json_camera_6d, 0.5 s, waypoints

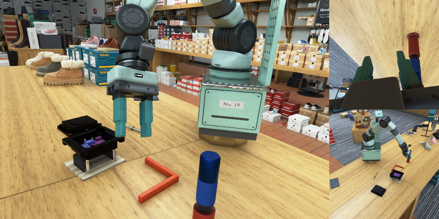R -62 42 455, 4 98 -18, 82 7 57, 45. Camera 389, 4 -95 -32
{"arm": {"position": [-0.062, 0.042, 0.455], "rotation": [-0.570, 0.170, 0.804, 0.821, 0.074, 0.567], "gripper": 0.045}}

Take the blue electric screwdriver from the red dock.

{"arm": {"position": [-0.014, 0.037, 0.416], "rotation": [-0.837, 0.163, 0.522, 0.521, -0.050, 0.852], "gripper": 0.055}}
